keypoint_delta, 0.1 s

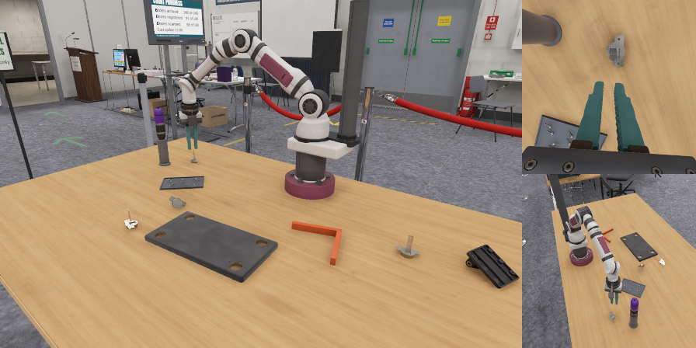R -275 387 1252, -3 100 8, 92 0 38, 14. Camera 1232, 0 38 93, 100 0 0

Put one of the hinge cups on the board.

R496509530500499502499499504
